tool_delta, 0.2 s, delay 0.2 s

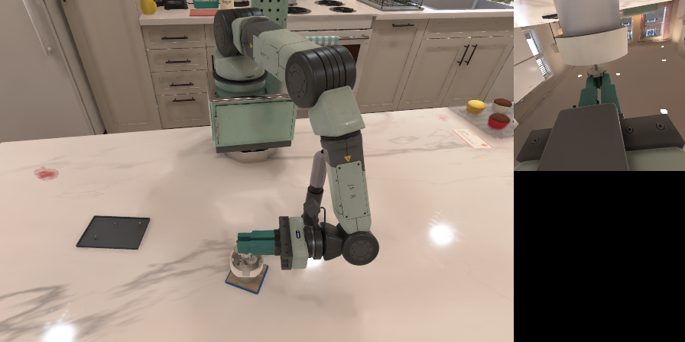R -16 486 364, -100 5 0, 0 4 -100, 10. Camera 596, 1 63 77, 100 -2 0

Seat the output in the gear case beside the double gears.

R508500502500500500490
